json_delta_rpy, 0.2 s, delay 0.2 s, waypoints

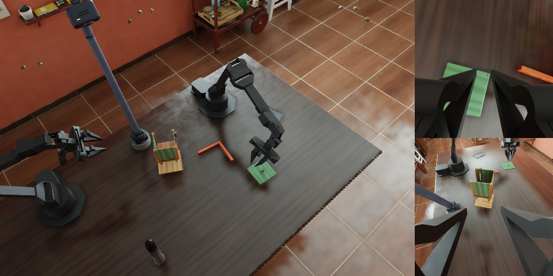R 136 -195 323, 20 75 -63, 97 -25 1, 50. L 503 322 84, -9 -49 -87, -99 -8 15, 22. Camera 941 -272 1317, -46 34 -82, 63 77 -3

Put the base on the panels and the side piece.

{"right": {"position": {"x": -0.2, "y": 0.3, "z": -0.6}, "rotation": {"roll": -0.2, "pitch": 0.1, "yaw": 0.1}, "grip": 0.77}, "left": {"position": {"x": 15.5, "y": 33.6, "z": -14.0}, "rotation": {"roll": -6.6, "pitch": -2.4, "yaw": -3.8}, "grip": 0.31}}
